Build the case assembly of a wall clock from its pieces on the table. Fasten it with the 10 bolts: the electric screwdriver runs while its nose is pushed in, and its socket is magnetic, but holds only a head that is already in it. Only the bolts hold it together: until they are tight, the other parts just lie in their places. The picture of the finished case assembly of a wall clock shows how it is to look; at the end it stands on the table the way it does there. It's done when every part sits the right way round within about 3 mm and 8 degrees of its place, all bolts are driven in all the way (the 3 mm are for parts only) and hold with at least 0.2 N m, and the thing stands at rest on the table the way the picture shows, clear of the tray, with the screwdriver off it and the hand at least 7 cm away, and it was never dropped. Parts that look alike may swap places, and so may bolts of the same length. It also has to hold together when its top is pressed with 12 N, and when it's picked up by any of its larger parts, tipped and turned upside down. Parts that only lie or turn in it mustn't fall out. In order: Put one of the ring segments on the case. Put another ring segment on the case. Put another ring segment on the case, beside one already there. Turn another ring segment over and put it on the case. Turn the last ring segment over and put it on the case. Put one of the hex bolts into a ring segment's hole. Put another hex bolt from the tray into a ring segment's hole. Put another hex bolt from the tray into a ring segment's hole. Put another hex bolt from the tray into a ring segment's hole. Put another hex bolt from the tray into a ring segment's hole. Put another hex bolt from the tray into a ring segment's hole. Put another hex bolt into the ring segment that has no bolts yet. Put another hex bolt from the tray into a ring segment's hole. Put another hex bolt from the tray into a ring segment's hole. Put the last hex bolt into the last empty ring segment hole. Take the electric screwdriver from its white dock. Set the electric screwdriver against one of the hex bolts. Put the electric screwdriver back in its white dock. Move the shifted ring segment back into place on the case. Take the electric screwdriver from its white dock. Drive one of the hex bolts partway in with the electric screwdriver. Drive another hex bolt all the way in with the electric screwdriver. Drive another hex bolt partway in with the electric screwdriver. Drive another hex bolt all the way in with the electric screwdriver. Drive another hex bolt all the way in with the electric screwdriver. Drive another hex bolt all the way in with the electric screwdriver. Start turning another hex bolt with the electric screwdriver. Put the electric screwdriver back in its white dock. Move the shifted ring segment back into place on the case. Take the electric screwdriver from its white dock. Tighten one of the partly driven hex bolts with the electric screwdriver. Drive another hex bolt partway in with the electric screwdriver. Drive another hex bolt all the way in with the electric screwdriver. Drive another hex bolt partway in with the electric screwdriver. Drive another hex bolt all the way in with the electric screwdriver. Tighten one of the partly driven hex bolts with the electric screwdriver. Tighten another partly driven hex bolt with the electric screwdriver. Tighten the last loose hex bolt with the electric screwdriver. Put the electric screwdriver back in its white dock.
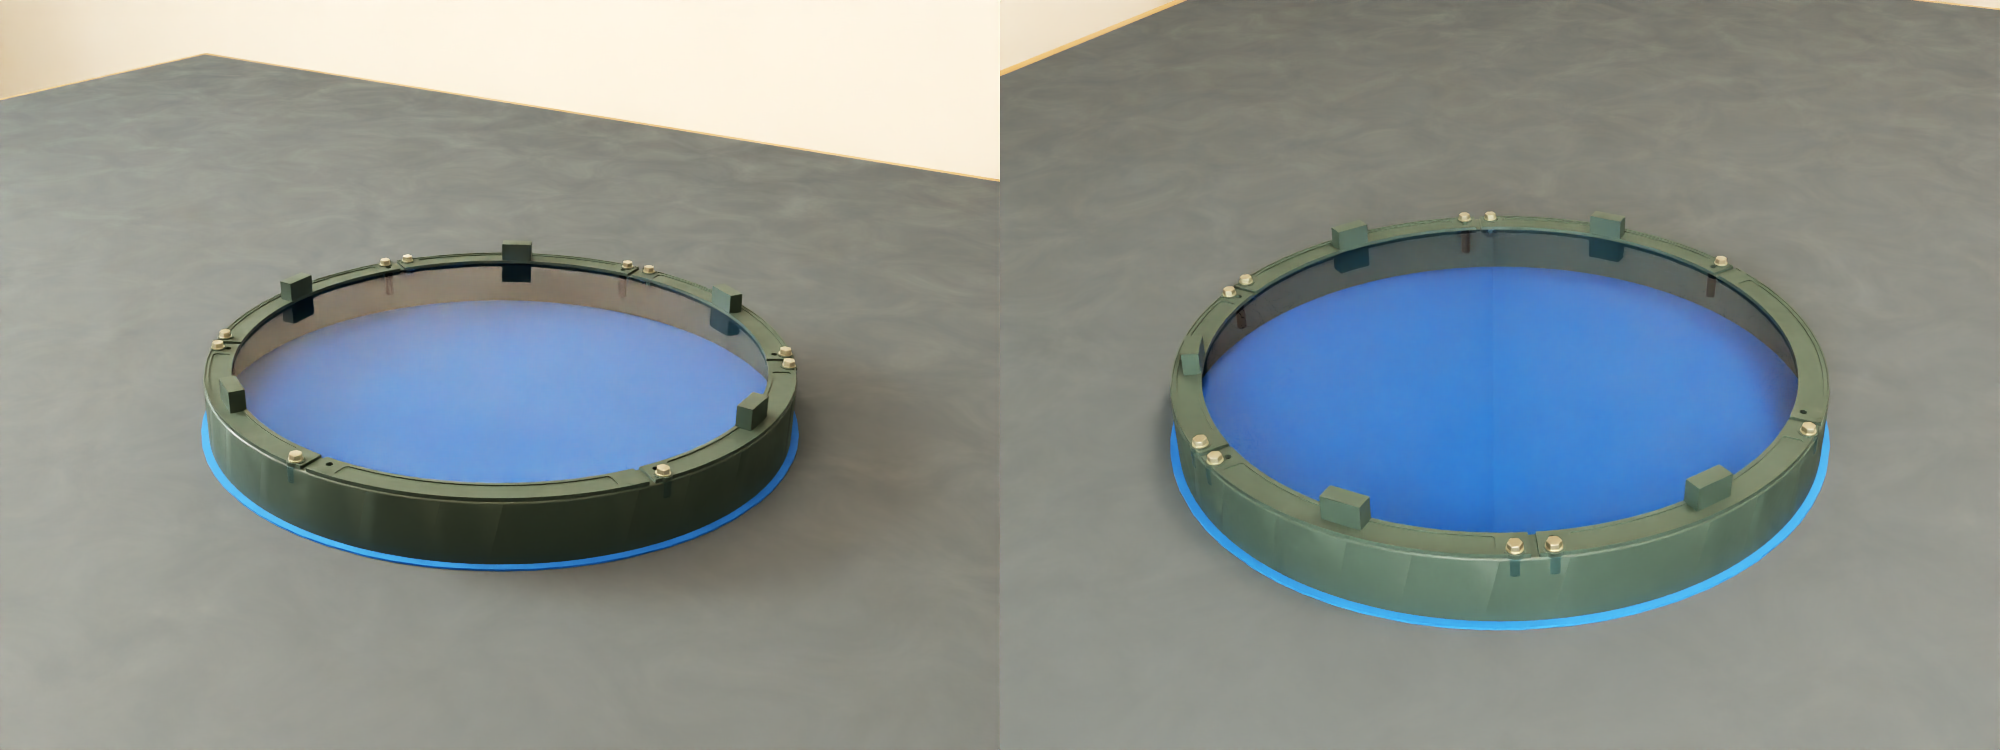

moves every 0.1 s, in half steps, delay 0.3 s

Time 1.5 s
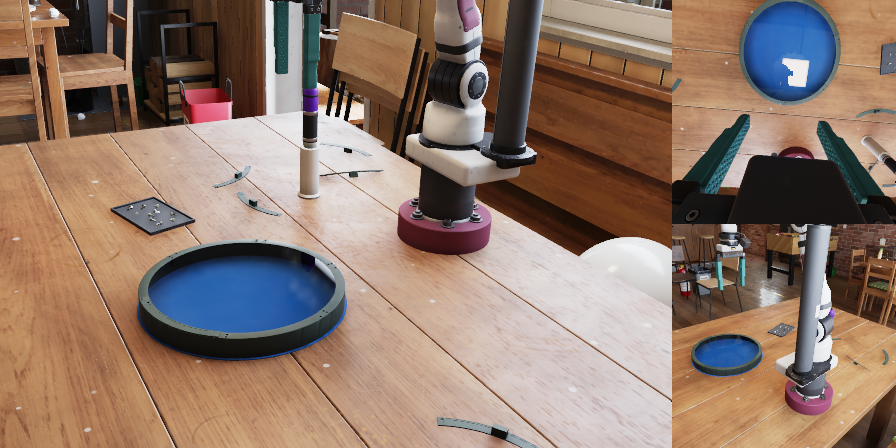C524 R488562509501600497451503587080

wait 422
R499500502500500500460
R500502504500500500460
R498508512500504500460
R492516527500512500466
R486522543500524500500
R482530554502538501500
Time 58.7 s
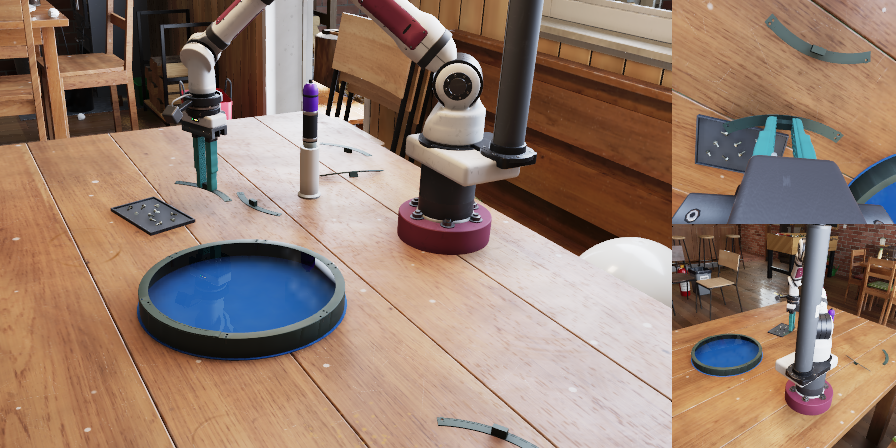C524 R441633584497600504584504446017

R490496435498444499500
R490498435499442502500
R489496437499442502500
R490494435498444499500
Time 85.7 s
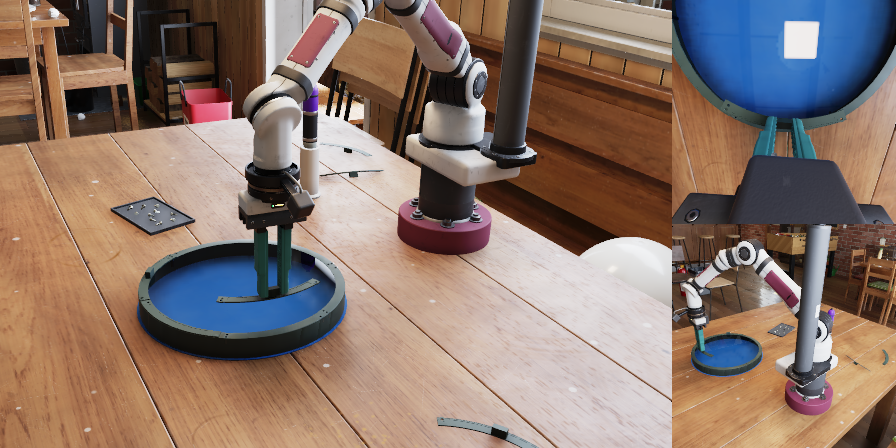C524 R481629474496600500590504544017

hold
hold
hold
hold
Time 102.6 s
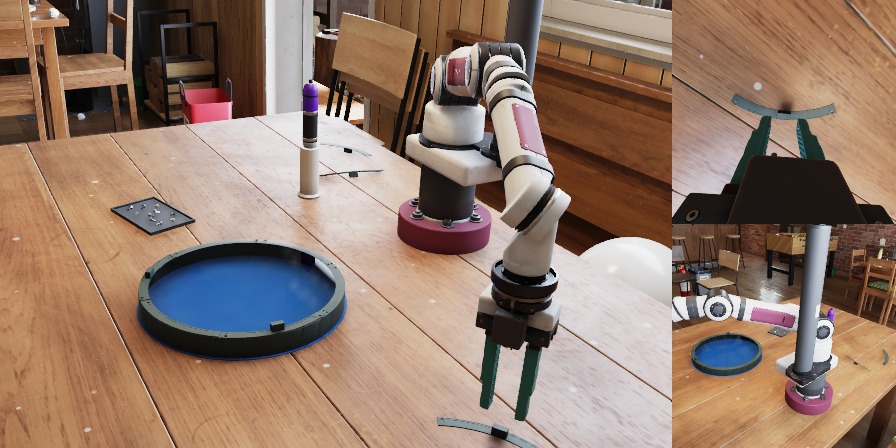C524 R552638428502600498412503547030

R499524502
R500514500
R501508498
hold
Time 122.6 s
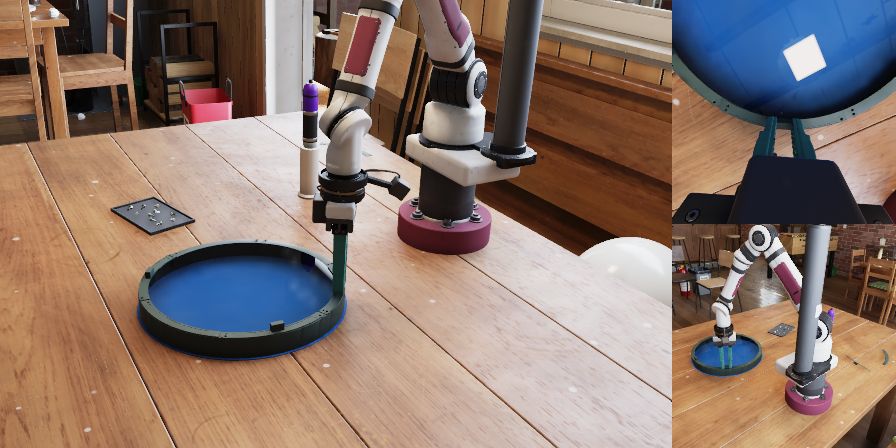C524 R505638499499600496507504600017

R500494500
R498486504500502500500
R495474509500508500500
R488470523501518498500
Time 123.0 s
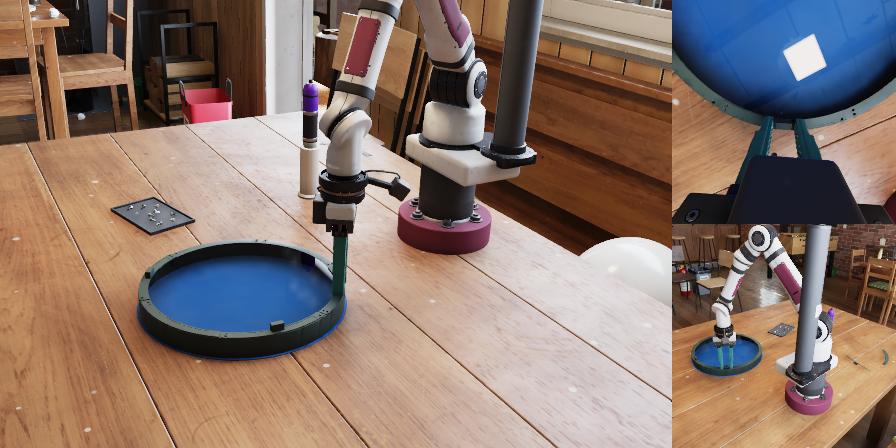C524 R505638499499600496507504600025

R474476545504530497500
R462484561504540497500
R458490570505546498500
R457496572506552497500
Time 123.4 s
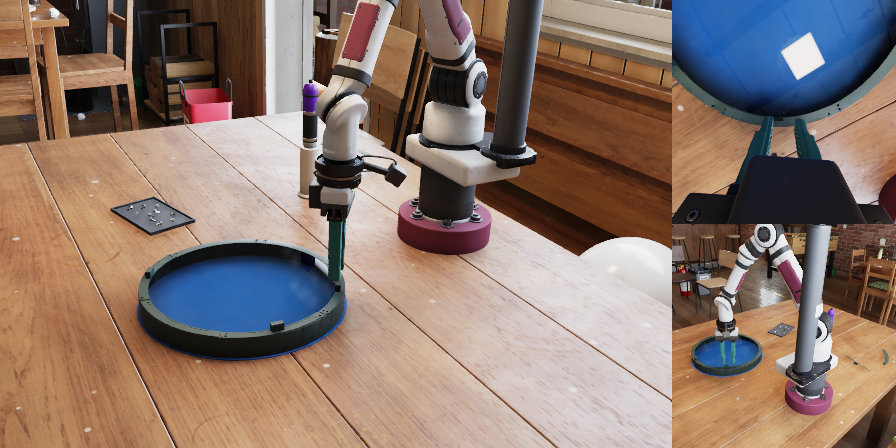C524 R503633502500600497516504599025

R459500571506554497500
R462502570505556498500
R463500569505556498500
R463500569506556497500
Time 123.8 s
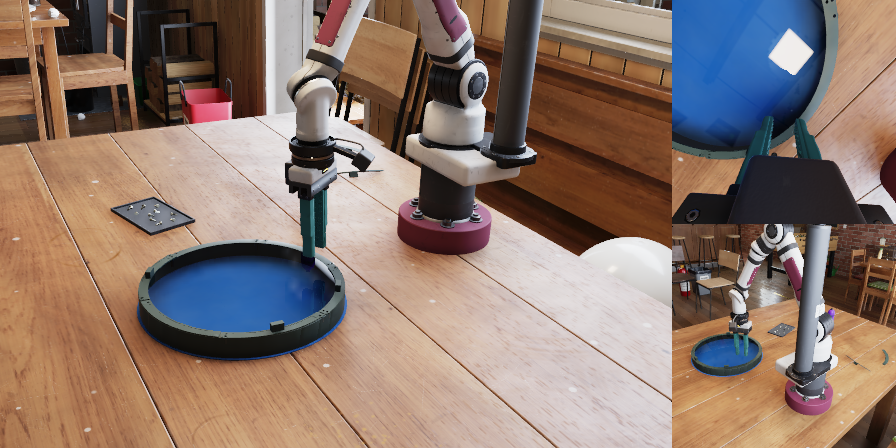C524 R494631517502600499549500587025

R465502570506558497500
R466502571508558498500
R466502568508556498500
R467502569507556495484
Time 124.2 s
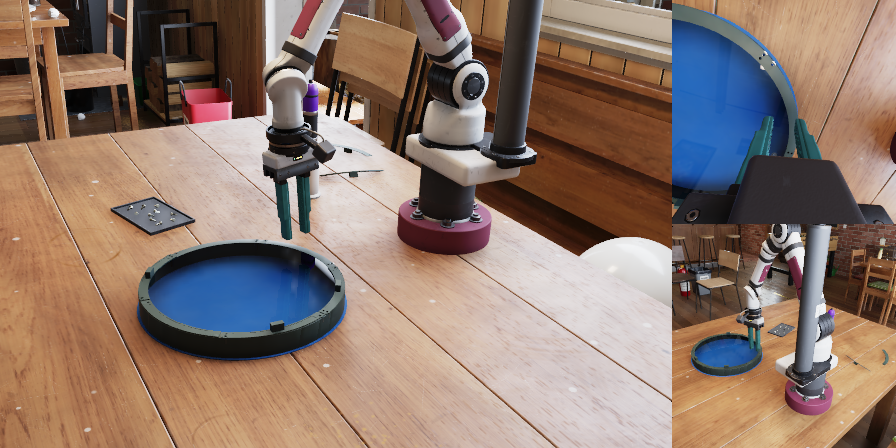C524 R486631531505600500580496560025

R467502569507556495500
R469502570506556497500
R471502571506556497500
R474500570507556495500
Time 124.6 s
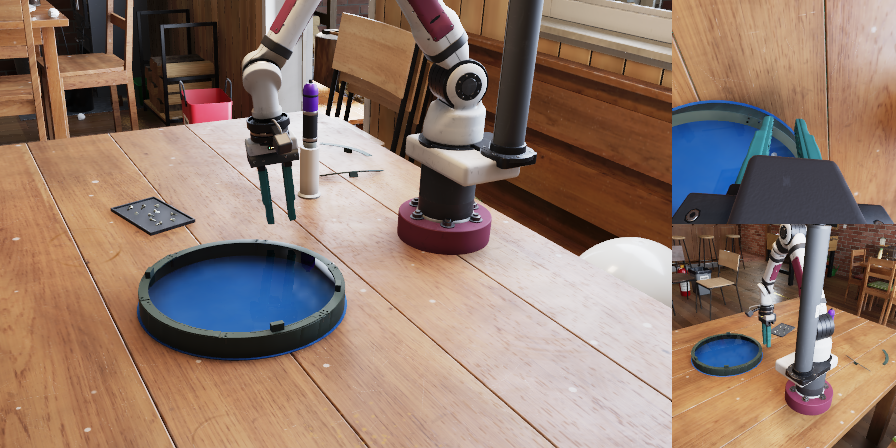C524 R479632546509600501597491522025

R474500570507558495500
R474500573507556495500
R476500574508556493500
R479502573508556493500
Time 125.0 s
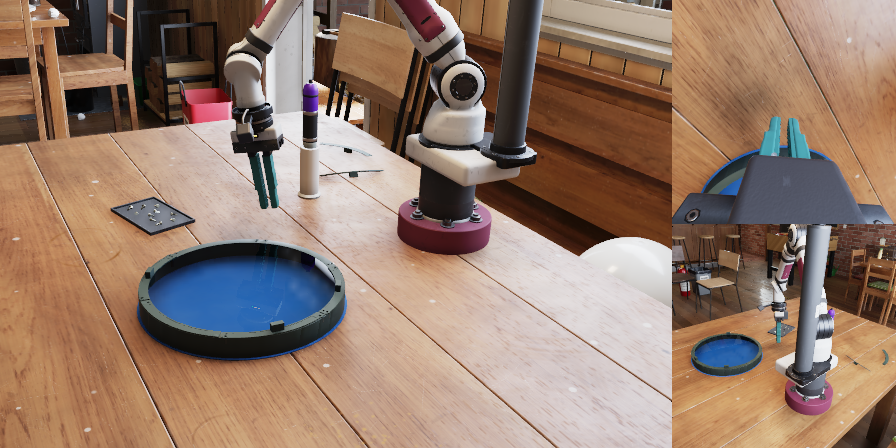C524 R473632561513599500597487480008

R480502571508556493500
R482504572508556493500
R483504573507556492500
R488502573507554492500
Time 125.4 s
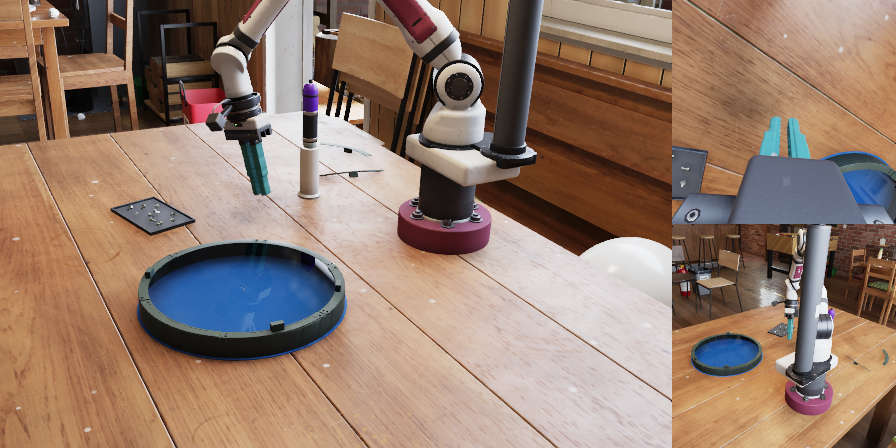C524 R468632577518598498580484442008

R494502574507554492500
R500502575507554490500
R504502577507554490500
R509502580507554490500
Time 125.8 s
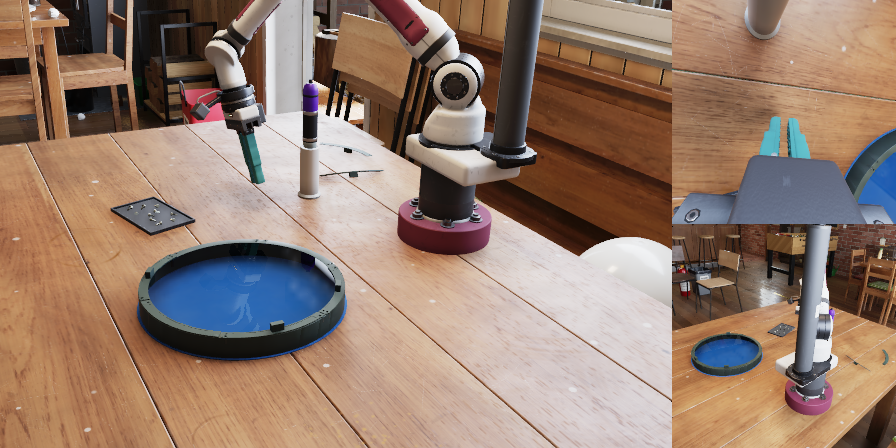C524 R465632592522597493549483415008

R517502578507554490500
R525502575506554489500
R534504573506554489500
R543504568506552489500
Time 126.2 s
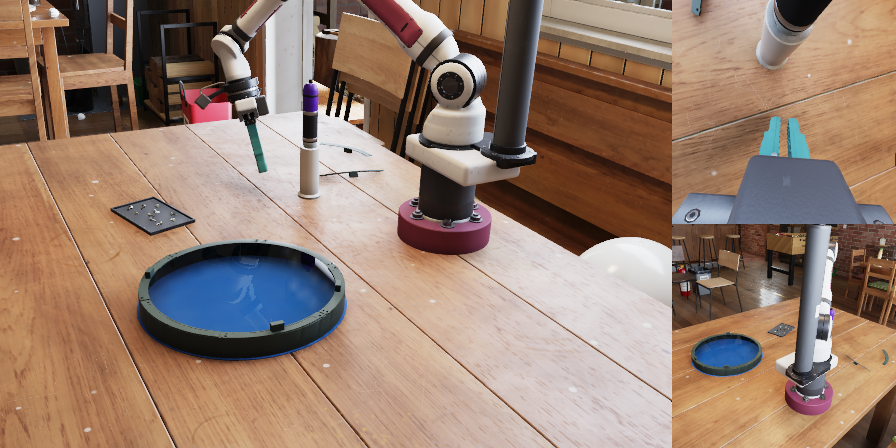C524 R467632609525596487510484402008

R553504563506552489500
R559502555504552488500
R566502547504552488500
R569502540502552488500
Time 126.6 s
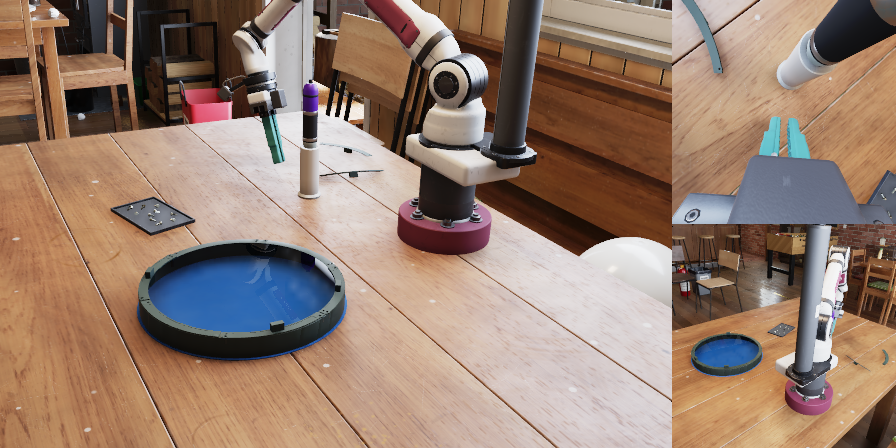C524 R475633624526594480470488405008

R574502535502552488500
R580502529502550488500
R583502522502550488500
R582504517500546487500
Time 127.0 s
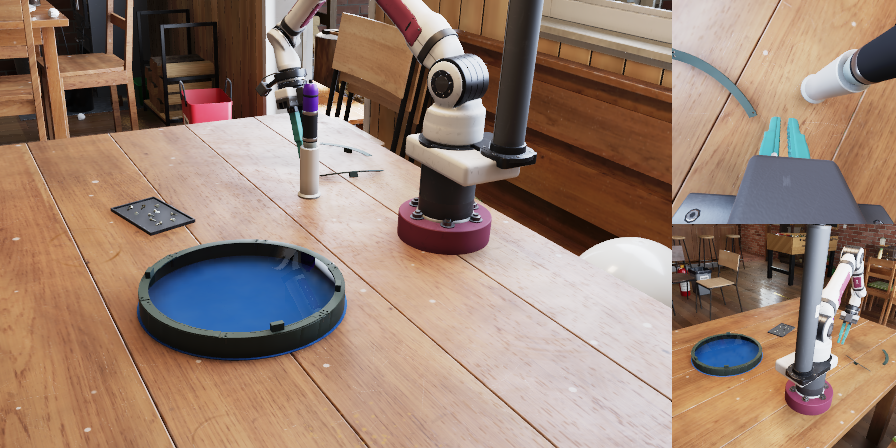C524 R489634634524593471435493424008

R575508513499540488500
R562512511500532491500
R540516506501520494500
R520518502500510496500
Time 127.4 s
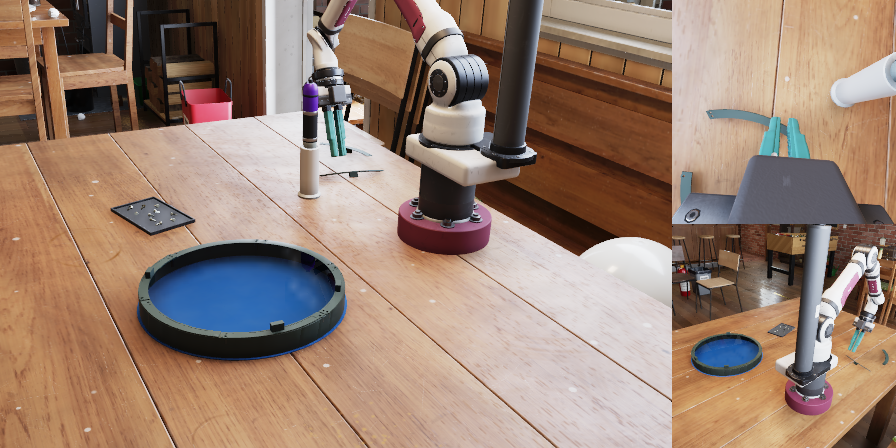C524 R507634638519591464412499452008

R506514501
R501510503
hold
hold
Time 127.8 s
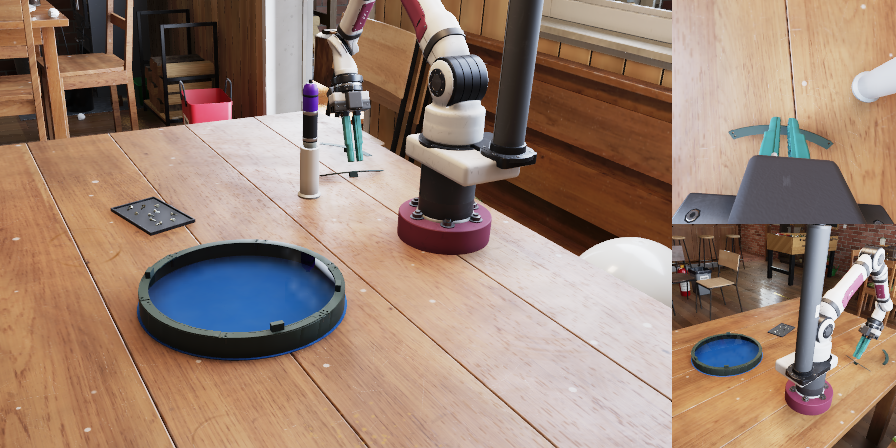C524 R515638639517590461406502465008

hold
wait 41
R499504497
R497508496500502500500
R499516497500504500500
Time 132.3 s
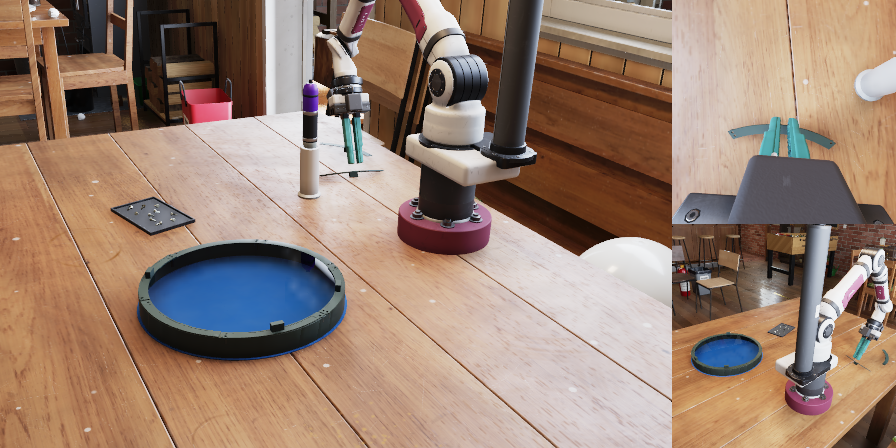C524 R514638640517590461407503464008

R501520498500504500500
R501518498
R500512496
R502508492
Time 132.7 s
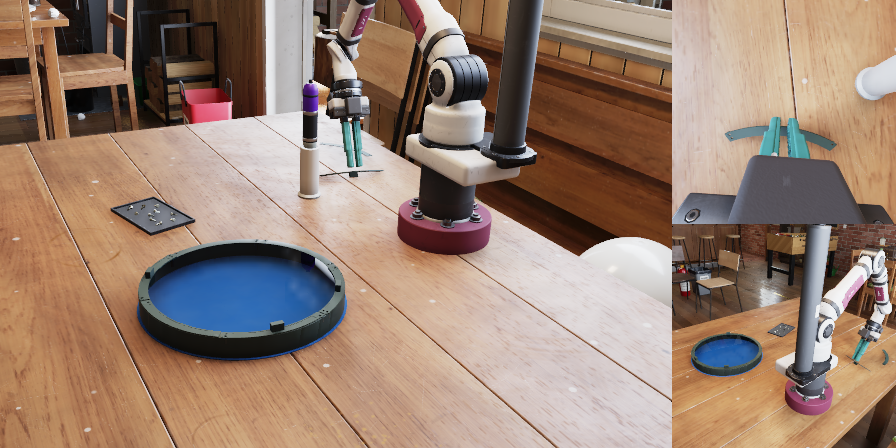C524 R514641639517590461406503466008

R503508490
R503506490
R503508490
R502510492
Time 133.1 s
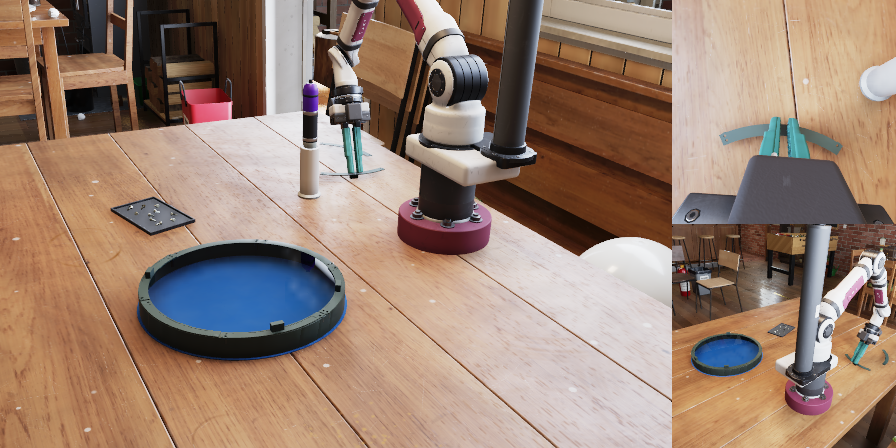C524 R515643638517590461406503467008

R503508495
R502500496
R498492499
R498478499
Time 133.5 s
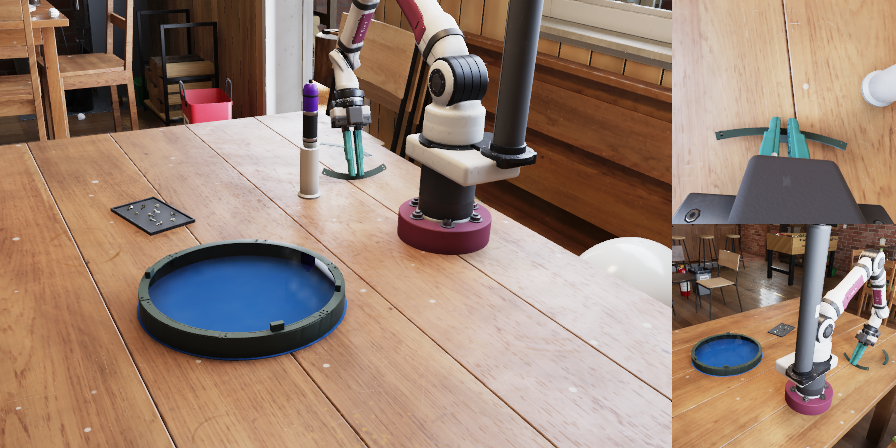C524 R515645636517590461406503467008

R500464500
R499456506
R496458516498498499522
R492474527496500498500
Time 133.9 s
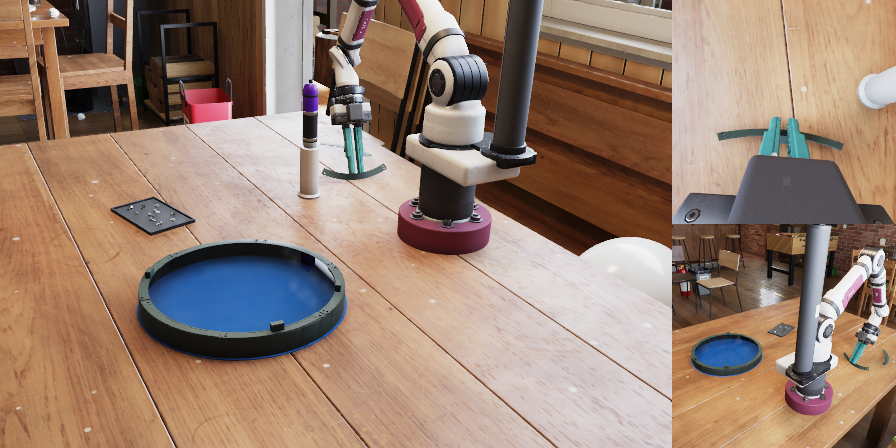C524 R515642635516591461406503467008

R490496531
R491516529
R493526521
R496528512
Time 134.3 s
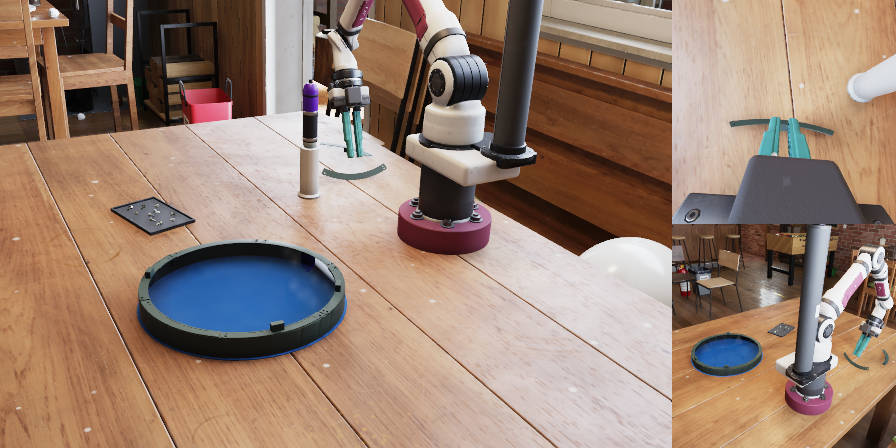C524 R514635640517590460406503467016

R497522505
R499514502
hold
hold
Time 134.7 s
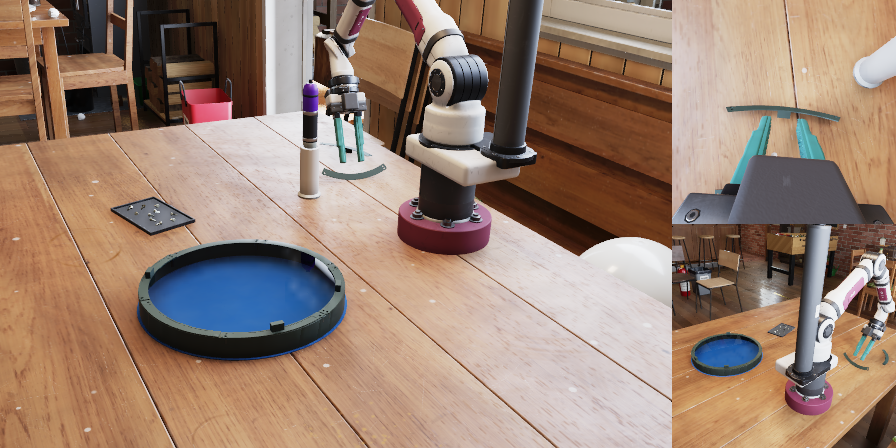C524 R513640643517590459406503467030

R500500500
hold
hold
hold
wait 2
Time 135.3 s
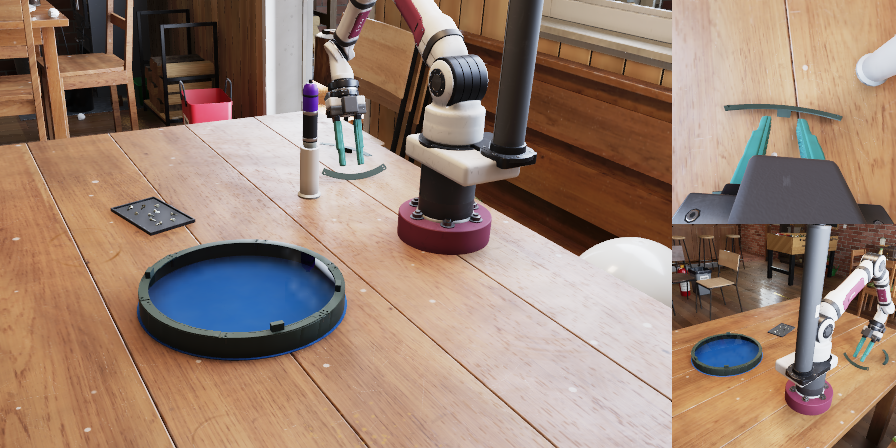C524 R513641644517590460406503467030

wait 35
R500502500
R500506500
R502514496
R504522493
R503522490
R503516490
R502508492
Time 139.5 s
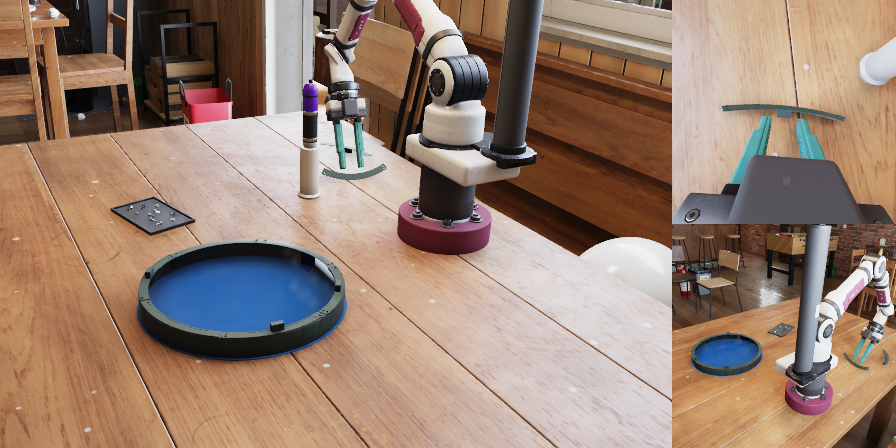C524 R513643643517590460406503467030

R500504496
hold
hold
R500500500500500500484
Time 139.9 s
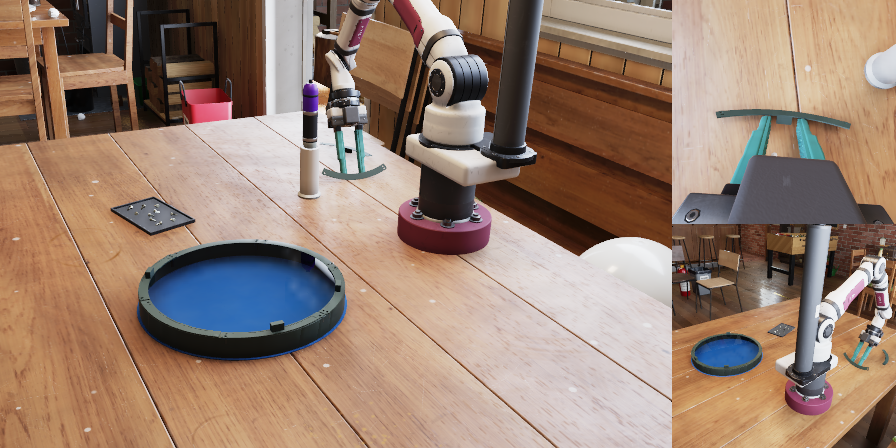C524 R513646641517590460406503467030

hold
hold
hold
hold
hold
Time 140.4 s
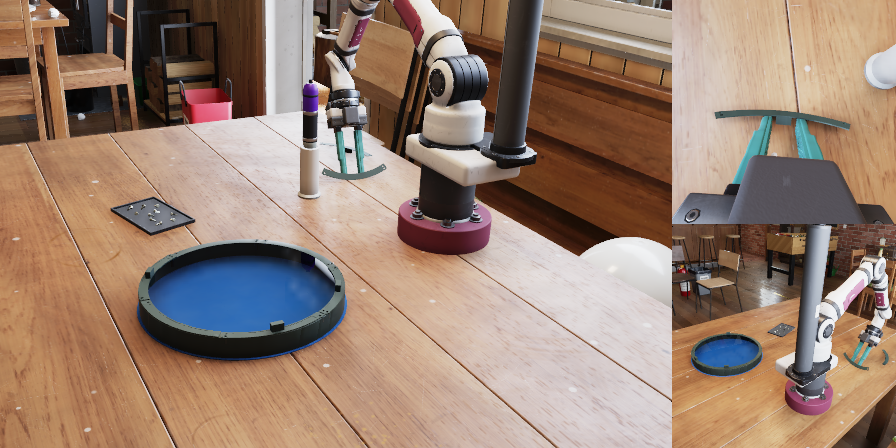C524 R513646641517590460406503467020

R500500500500500500495
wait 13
R500498500
R500494500
R500488500496498503500
R500478500494492506500
R500468500491484513500
R499462497482472524500
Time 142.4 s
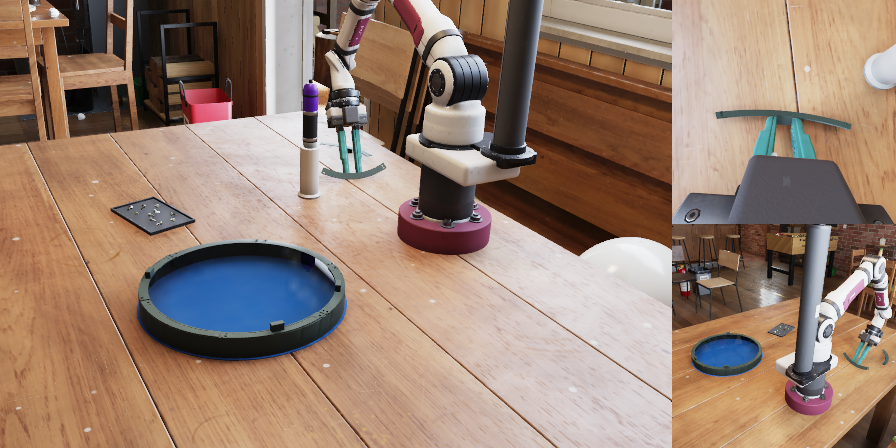C524 R513646641517590460406503467017

R497462496477464533500
R497464496479462539500
R498464495479462543500
R498464495480462546500
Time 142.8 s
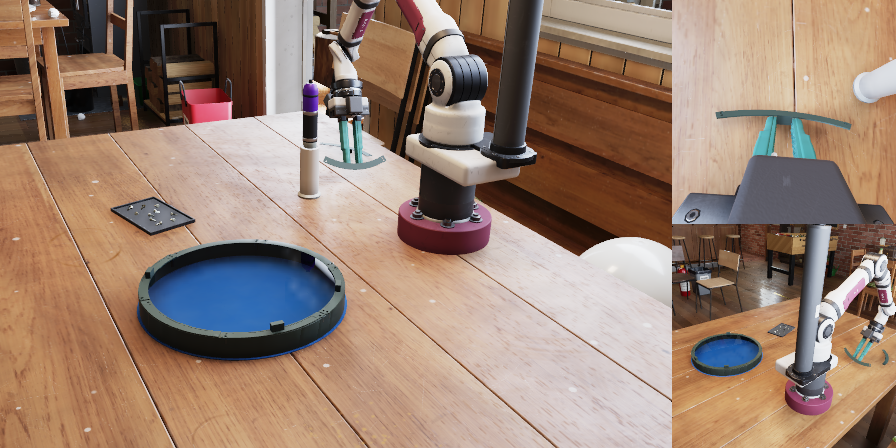C524 R513639641513588455411490455017

R499468497483464548500
R501470498489468551500
R505474498491472554500
R512480499493474555500
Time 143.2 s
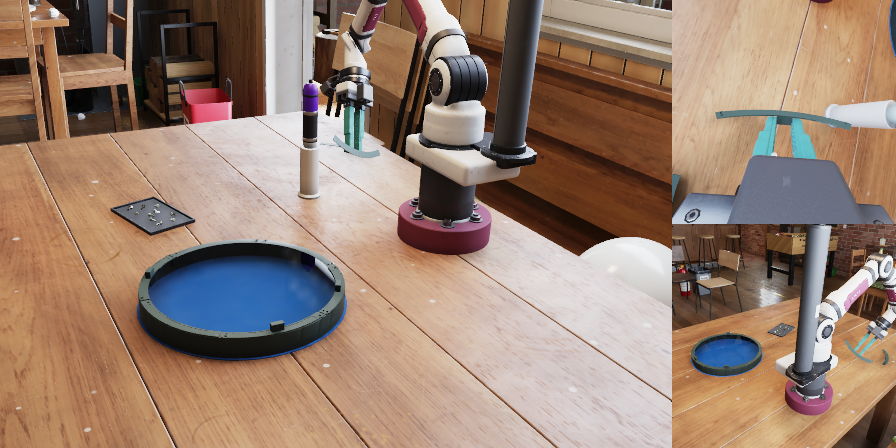C524 R512632640501583444435458437017

R514490499496476557500
R513506500501478557500
R509518500505480557500
R506522501510480558500
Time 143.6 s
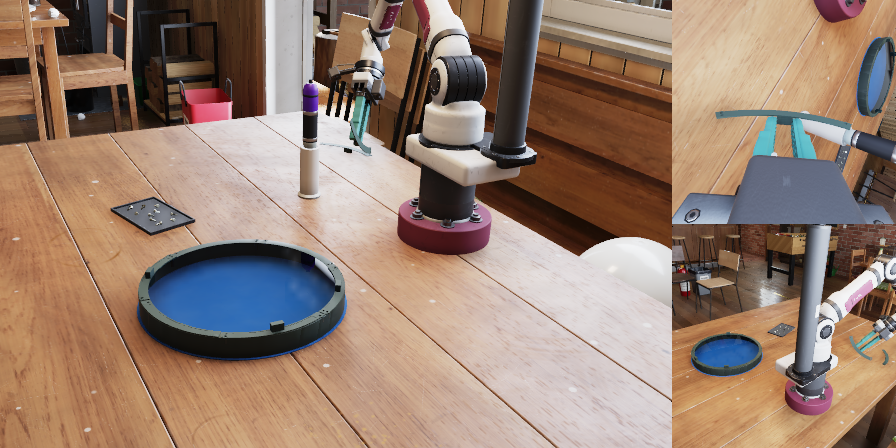C524 R513626639482576437471435430017

R502522501515480556500
R498524504518482555500
R496526503520484556500
R497526501522484555500
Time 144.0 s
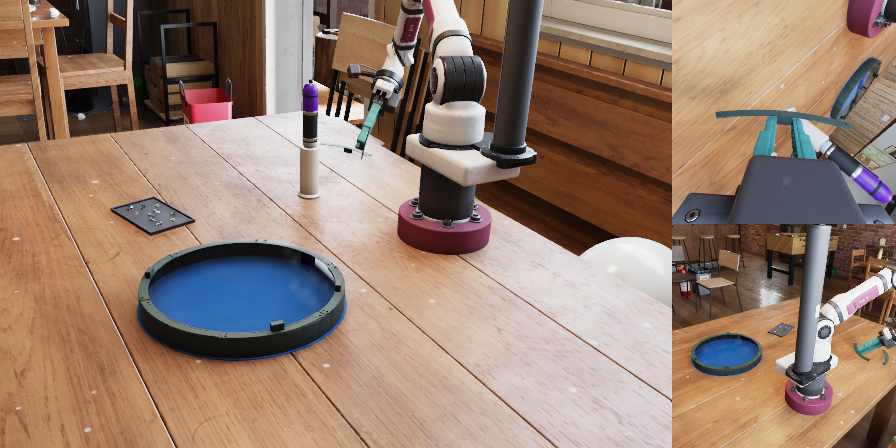C524 R515628639462566435512434426017

R497526501527486555500
R497528501528486554500
R497528501528488549500
R497528501526492541500
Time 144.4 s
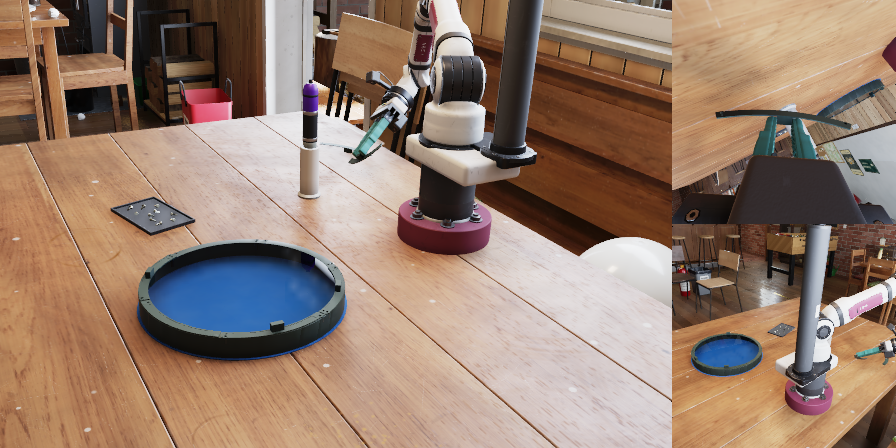C524 R514633639444555438545457422017

R497524501521496529500
R499520502515498519500
R499514502509498509500
R499508502
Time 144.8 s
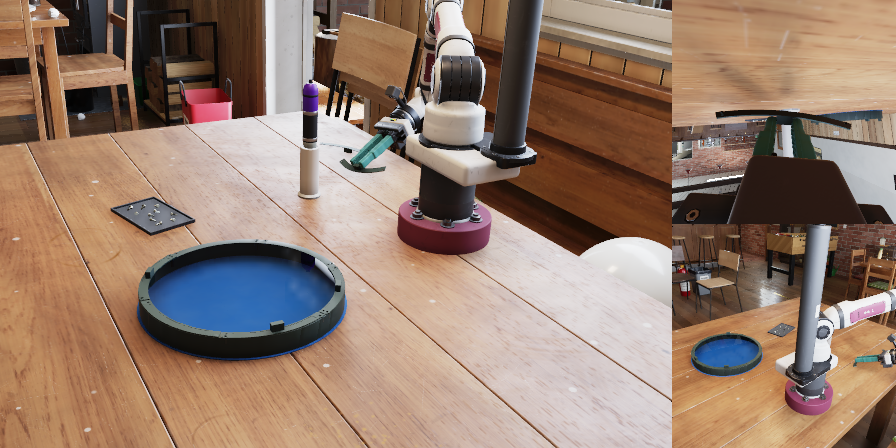C524 R513638639431544442562493422017

R500504500
hold
hold
hold
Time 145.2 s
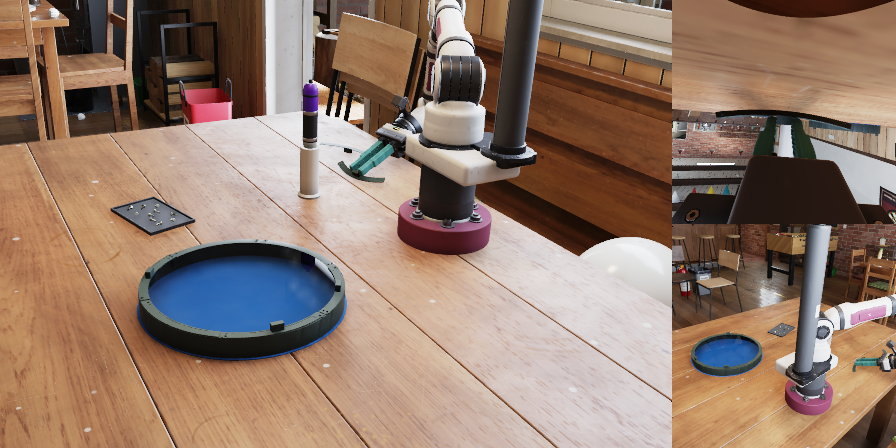C524 R513642639428541444563504422017

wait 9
R500502500500500500515
R500502500500500500513
hold
hold
R500498500
